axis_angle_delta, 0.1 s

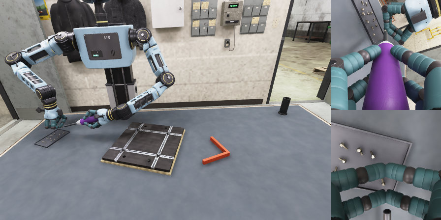R 350 -266 32, 0 -5 -100, -100 9 0, 0, tips 19 -5 108, 19 5 108, -19 5 108, -19 -5 108. L 364 -75 86, -9 -96 -25, -51 -18 84, 10, tips 19 13 129, 19 -13 129, -19 -11 129, -19 11 129. Base. Camera 1162 385 548, -89 -4 -46, -2 100 -5

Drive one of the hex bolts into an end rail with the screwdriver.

right position: 0.0 0.8 0.3; thumb: 0.0 0.6 -0.4; index: 0.0 -0.9 -0.7; middle: 0.0 -0.9 -0.7; ring: 0.0 0.9 -0.7
left position: 0.0 0.0 0.1; gripper: 0.0; thumb: -0.1 -1.1 -0.5; index: 0.6 1.8 -0.9; middle: 0.6 1.4 -0.7; ring: 0.6 -1.3 -0.6
base: 0.0 0.0 0.0
